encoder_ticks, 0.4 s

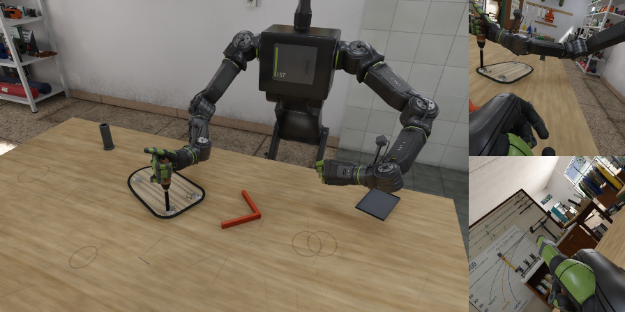R joints 44 22 -47 67 122 40 0, 744 -196 211, 90 44 2, 43 -88 18, 0, tips 65 96 80, 22 32 66, 6 29 60, -11 26 58, -29 44 73. L joints 63 48 -78 66 -36 90 132, 409 203 125, -72 -37 -59, -34 93 -17, 3, tips 17 -34 107, 18 -60 108, 6 -43 74, -10 -40 66, -22 -39 59. Torso joints 393. Base. Camera 1330 255 728, -78 -32 -54, -38 93 0
2552,2293,1517,2815,3441,2500,2053,0,65,96,80,22,32,66,6,29,60,-11,26,58,-29,44,73,2764,2590,1164,2796,1642,3067,3552,3,17,-34,107,18,-60,108,6,-43,74,-10,-40,66,-22,-39,59,393,0,0,2048

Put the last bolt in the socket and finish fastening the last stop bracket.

2550,2290,1516,2809,3434,2499,2059,0,64,95,81,21,33,63,5,32,58,-12,29,54,-29,44,72,2763,2591,1164,2797,1642,3067,3552,3,17,-34,107,18,-59,108,6,-43,73,-10,-40,65,-22,-39,60,393,0,0,2048
